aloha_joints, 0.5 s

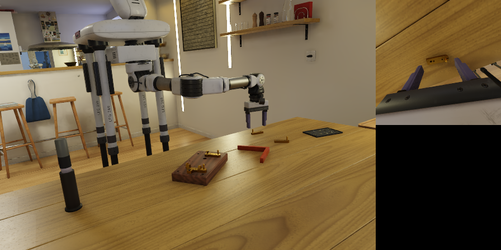R joints -8 86 -91 86 -93 89 109, 593 449 49, -1 0 -100, -24 -97 0, 77. Torso joints 583. Base. Camera 1555 -511 399, -84 49 -24, 52 85 -7
[-0.147, 1.506, -1.582, 1.508, -1.626, 1.554, 1.896, 0.70, 0.583, 0.000, 0.000, 0.000]

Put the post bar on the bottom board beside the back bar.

[-0.146, 1.504, -1.585, 1.509, -1.630, 1.550, 1.888, 0.70, 0.583, 0.000, 0.000, 0.000]
